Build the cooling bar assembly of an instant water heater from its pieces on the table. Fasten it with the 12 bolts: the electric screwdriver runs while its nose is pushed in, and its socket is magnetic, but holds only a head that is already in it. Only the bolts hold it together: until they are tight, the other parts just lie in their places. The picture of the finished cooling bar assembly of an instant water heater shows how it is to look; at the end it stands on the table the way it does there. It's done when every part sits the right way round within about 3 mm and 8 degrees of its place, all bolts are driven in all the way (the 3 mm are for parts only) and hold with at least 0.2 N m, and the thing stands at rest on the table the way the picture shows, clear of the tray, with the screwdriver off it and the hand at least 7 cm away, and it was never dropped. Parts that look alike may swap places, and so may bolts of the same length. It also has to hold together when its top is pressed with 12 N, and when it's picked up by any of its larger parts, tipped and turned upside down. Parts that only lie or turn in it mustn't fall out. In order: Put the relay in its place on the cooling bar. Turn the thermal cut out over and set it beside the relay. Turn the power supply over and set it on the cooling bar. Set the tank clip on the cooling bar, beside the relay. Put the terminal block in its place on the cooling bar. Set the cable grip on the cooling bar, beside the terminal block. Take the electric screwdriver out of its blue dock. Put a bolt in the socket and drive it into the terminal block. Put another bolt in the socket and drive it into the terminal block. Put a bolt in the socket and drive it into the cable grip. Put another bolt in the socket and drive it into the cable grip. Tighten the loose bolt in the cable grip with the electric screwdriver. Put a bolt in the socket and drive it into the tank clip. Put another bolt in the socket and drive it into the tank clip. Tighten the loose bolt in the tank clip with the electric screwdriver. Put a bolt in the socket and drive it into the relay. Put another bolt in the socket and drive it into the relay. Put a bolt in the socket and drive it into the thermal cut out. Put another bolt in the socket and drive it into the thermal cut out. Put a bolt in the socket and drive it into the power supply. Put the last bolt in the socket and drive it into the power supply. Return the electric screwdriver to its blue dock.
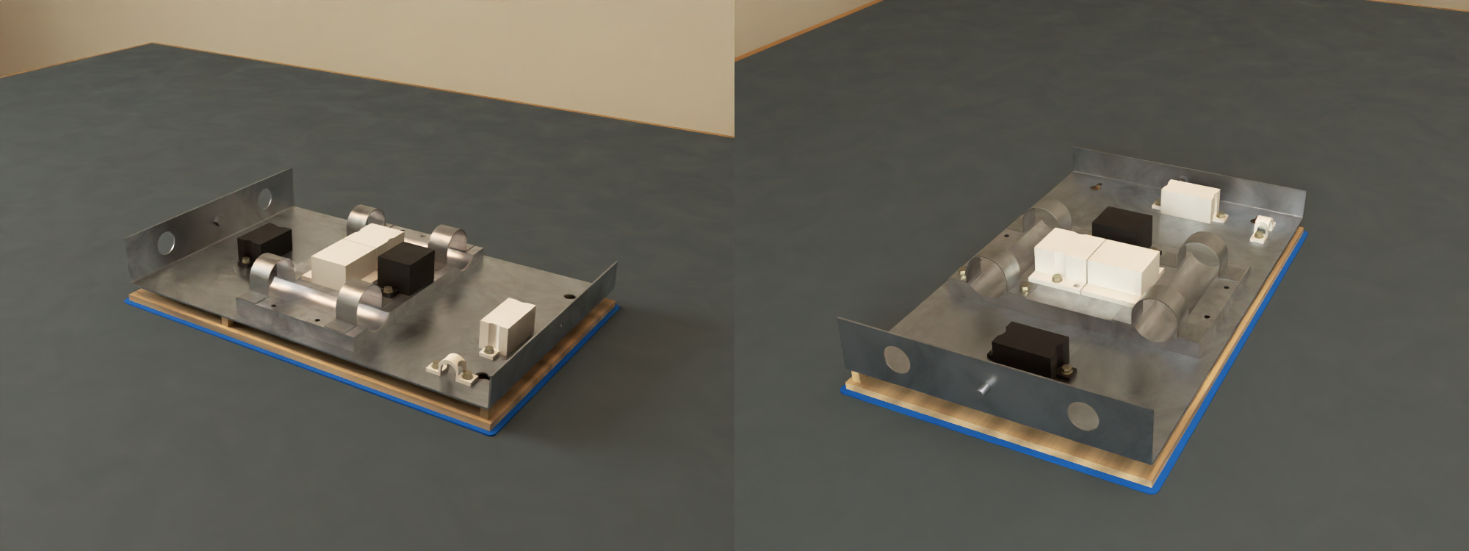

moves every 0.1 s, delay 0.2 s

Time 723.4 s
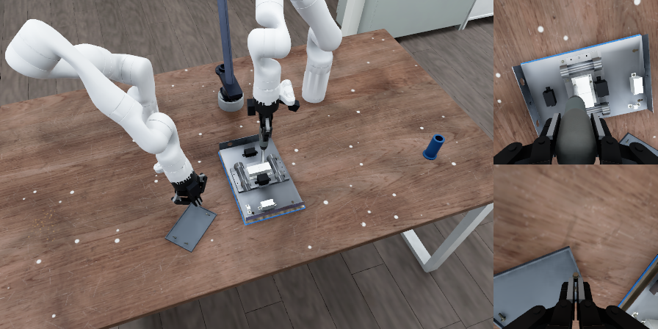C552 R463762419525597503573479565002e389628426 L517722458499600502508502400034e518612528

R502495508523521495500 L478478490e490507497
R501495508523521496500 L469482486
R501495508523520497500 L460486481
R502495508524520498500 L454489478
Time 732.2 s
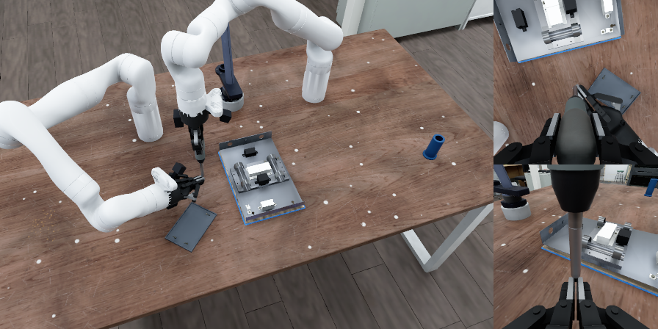C552 R468749431563541566573498431002e361672412 L470712435499600502508502400034e499638504

L501500500500511500500
L500501501500518500500
L500500500499524500500
L500499500499526500500
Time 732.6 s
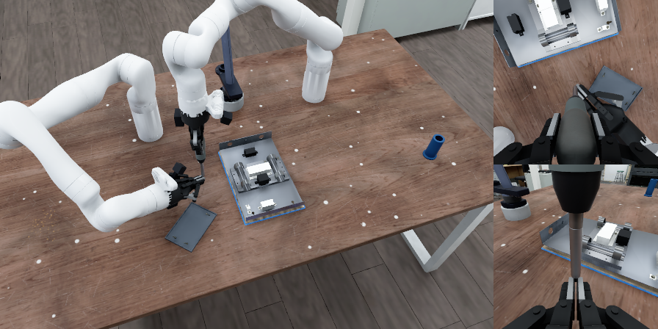C552 R468748432563541566573498431002e361672412 L470712435499600503497503400034e500638504

L500499500500526500500
R500500500 L500499500500526500500
L500499500500527500500
L500499500500527500500
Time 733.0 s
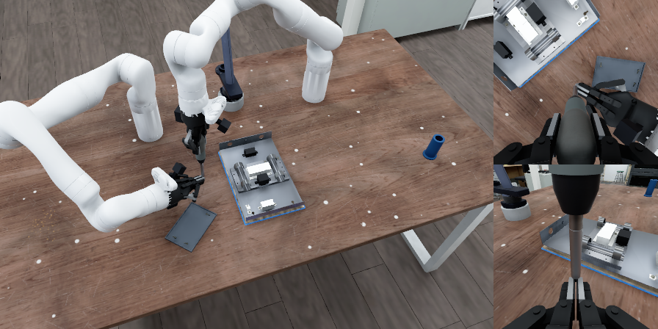C552 R468748432563541566573498431001e361672412 L471712434500600503460503408034e502636504

L500499500500526500500
L500499500500526500500
L500500500500526500500
L500500500500526500500e502498501
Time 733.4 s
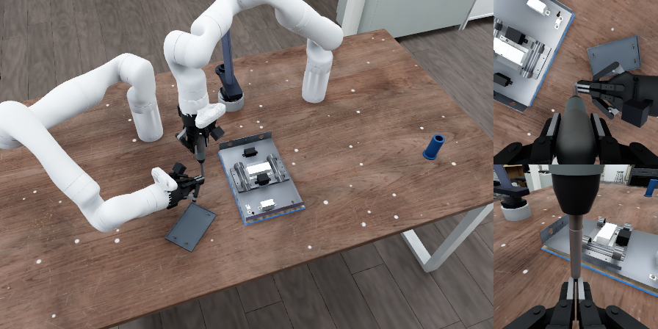C552 R468748432563541566573498431001e361672412 L471712433501600503428503431034e504634504

L500499500500526500500
L500499500500526500500
L500500500500527500500
L500500500500527500500
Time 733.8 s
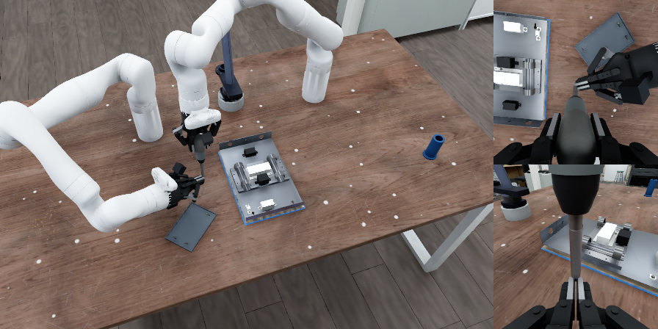C552 R468748432563541566573498431001e361673412 L471712432502600502407503463034e505633503

L500501500500525500500
L500501500500516500500
hold
hold
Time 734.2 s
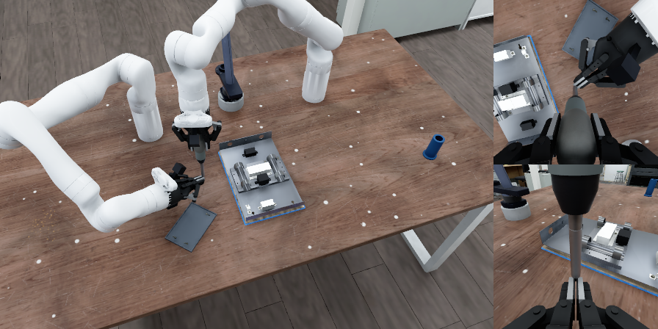C552 R468749431563541566573498431001e361672412 L470712431503600501400503500034e507632502

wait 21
R500500500500500500514
R500500500500500500504
hold
R500499500
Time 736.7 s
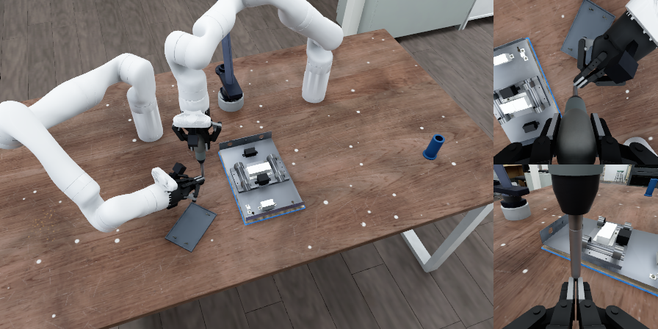C552 R468749432563541566573498431001e361672412 L470712431503600501400503501034e507632502

hold
R498500499 L500496500
R497499497 L500495500
R496498495 L501493500
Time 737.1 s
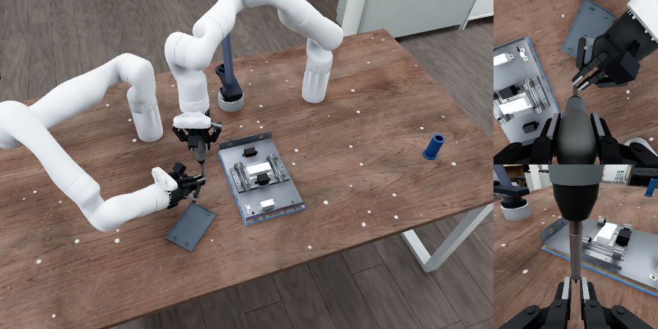C552 R468748432563541566573498431010e361672412 L470713431503600501400503501034e507632502

R495496493 L503492500
R492495491500501503500 L508491500
R490496488500502507500 L516492502
R490498486501504512500 L526494505
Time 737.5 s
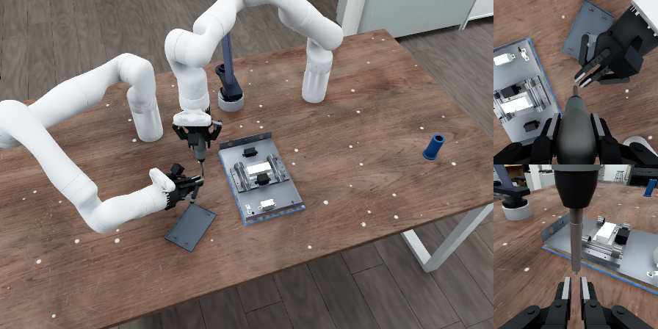C552 R467747430563541566573498431010e361672412 L471711431503600501400503501034e508632502

R490501485501506517503 L535497507
R491503482500508523503 L543501508e518475519
R491505479499511528503 L550505509500501500500
R492506478498513530503 L553508510
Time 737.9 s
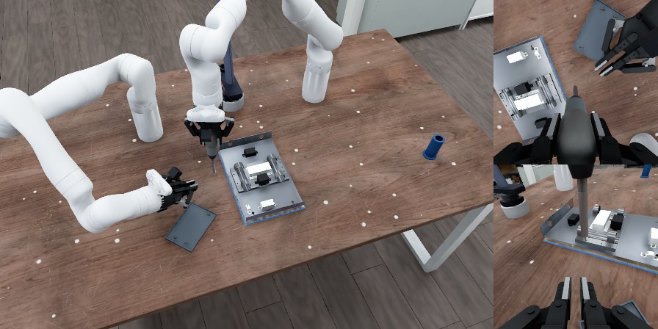C552 R463747424559551563568510427010e364662414 L481709432503600501400503501034e513624506

R491508478497514530503e550452510 L553509509500500500500
R492508479496515529503 L549511508
R492508479495516528503e554462513 L546511507
R491509480494517526496e560464515 L538511507
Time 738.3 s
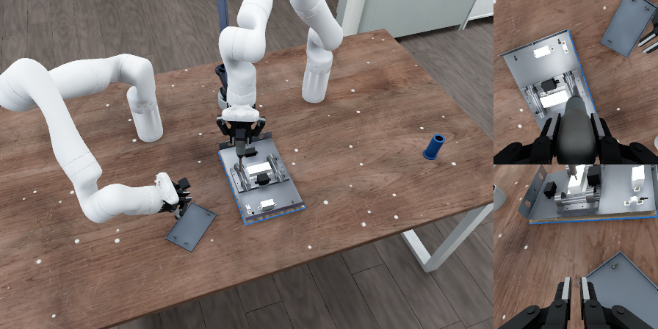C552 R460751414544573552544533417010e381643417 L502712436502600501400502502034e523615512

R493508481492517525500e567467518 L531508506
R492508481491517524500e568473520 L522506505
R492507481491518523500e568480521 L516504503
R491507482490518522500e567487521 L509502501
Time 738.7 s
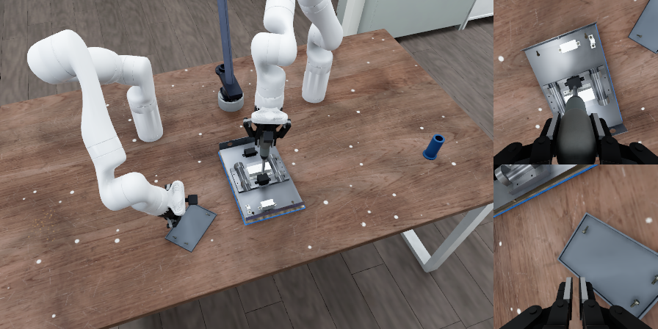C552 R456756405523590538508537408007e406628422 L519717439502600501400502502034e530610514

R493508483489517520500e566493522
R493509484488517519500e563499520
R493508486489515517500
R495506488490513514500
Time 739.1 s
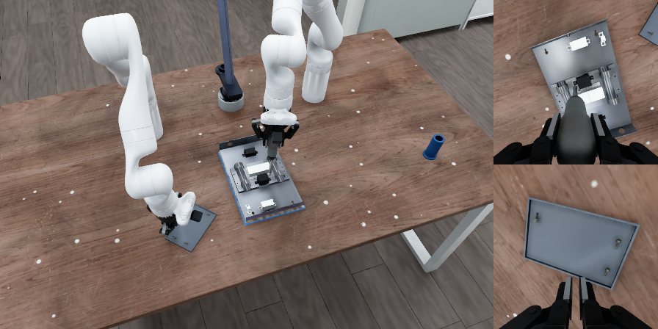C552 R452760396502597522473522406007e433623430 L524718439502600501400502502034e532609514

R496506492493509510500
R498504495496505507500
R498503498498502504500
hold
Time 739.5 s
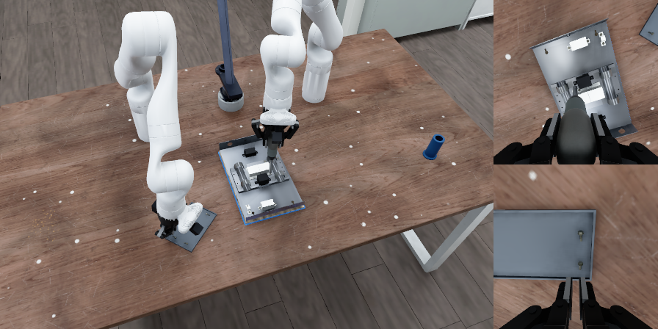C552 R449763390485598510452502413007e451625435 L524718439502600501400502502034e532609514

hold
hold
hold
hold
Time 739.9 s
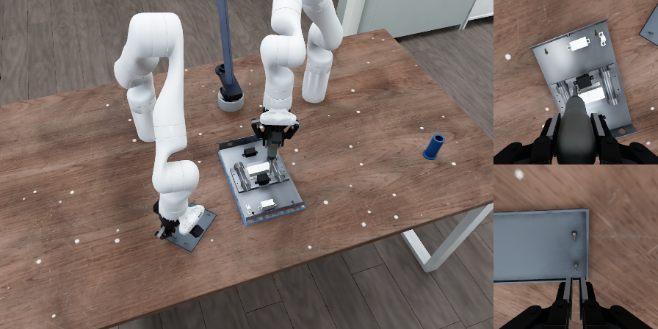C552 R448764390483598509451499413007e452625435 L524718439502600501400502502034e532609514

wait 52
L500501500
L500503500
L500506500
L501510500
L501511500
L500510499
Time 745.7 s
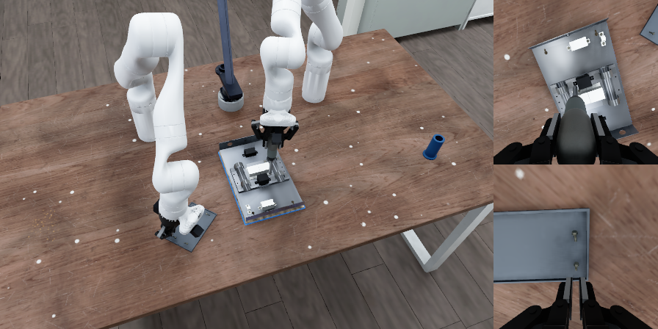C552 R448764390483598509451500413007e452625435 L523720439502600501400502502034e531610514

L499506499
L500505500
L501503500e496502500
L501502500
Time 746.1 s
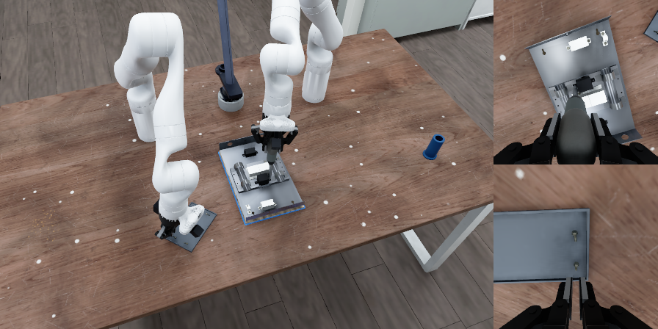C552 R448764390483598509451499413007e452625435 L523724439502600501400502502034e530611512

L501502501
L500503501
hold
hold
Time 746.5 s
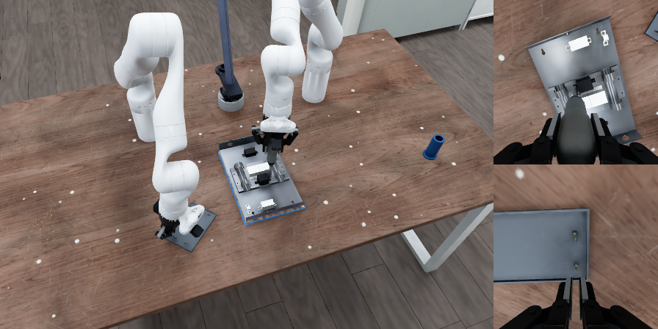C552 R448764390483598509451499413007e452625435 L524725439502600501400502502034e530611512

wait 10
L500502501
L500501501
L500499501
hold
hold
L500499500
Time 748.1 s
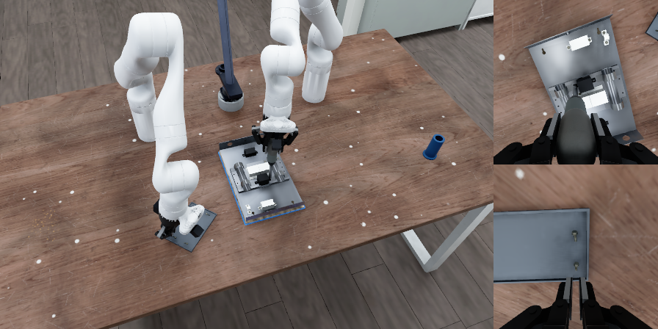C552 R448764390483598509451500413007e452625435 L524725439502600501400502502034e529611512

L500501500
L500502500
hold
L500500500
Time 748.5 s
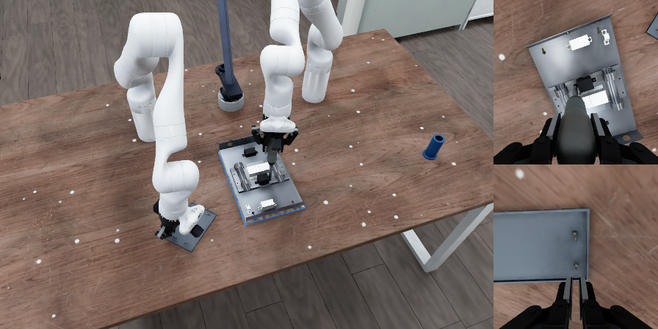C552 R448764390483598509451500413007e452625435 L524725439502600501400502502034e529611512

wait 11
L500500500
hold
L500501500
L500502500
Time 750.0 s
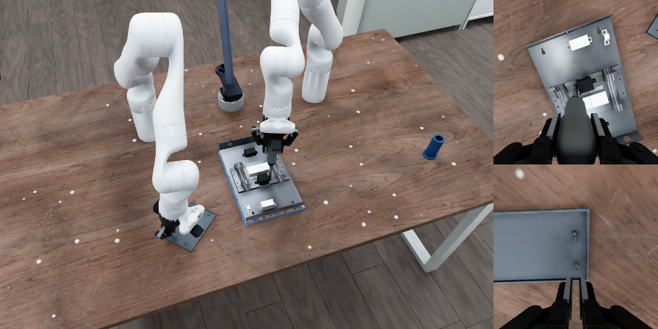C552 R448764390483598509451500413007e452625435 L524726439502600501400502502034e529611512

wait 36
R500502500 L500503500
R500504501 L500504500
R499507501 L500505500
R500508501 L500505501
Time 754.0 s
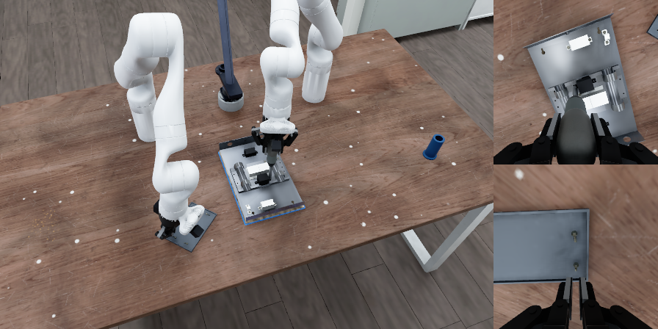C552 R448764390483598509451499413007e452625435 L524726439502600501400502502034e529612512

R500508501 L500506501
R500507501
R500505500
R500504500 L501504500
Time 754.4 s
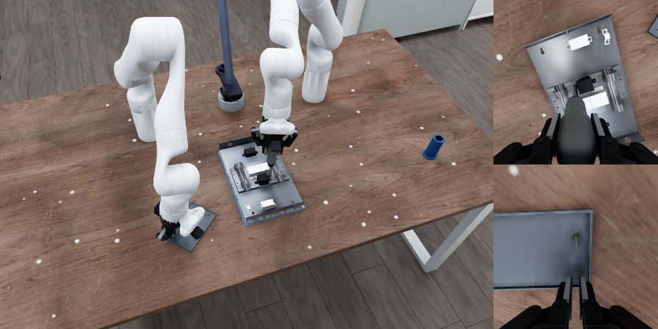C552 R448767390483598509451500413007e452626434 L524727439502600501400502502034e529612511

R500503500
hold
hold
R500501500500500500495
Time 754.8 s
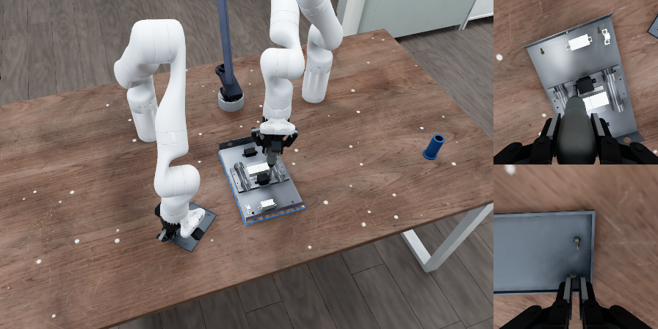C552 R448769390483598509451500413007e453627433 L524727439502600501400502502034e529612511

L501505501
hold
hold
R500501500
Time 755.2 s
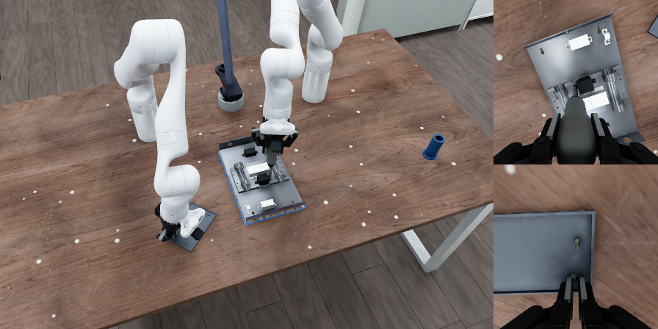C552 R448769390483598509451499413002e453627433 L524727439502600501400502502034e529612511

hold
hold
hold
L500505500
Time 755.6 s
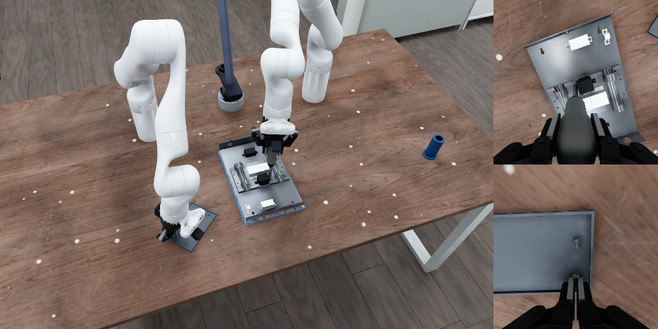C552 R448769390483598509451500413001e453627433 L524727439502600501400502502034e529612511

hold
R500500500
R500496500
R500491501
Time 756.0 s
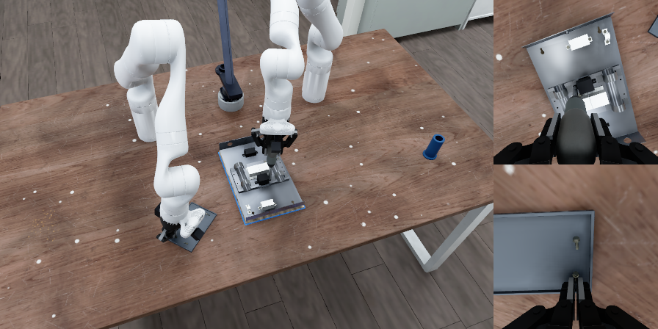C552 R448769390483598509451500413001e453627433 L524727439502600501400502502034e529612511

R500488500
R500489500
hold
R500497499
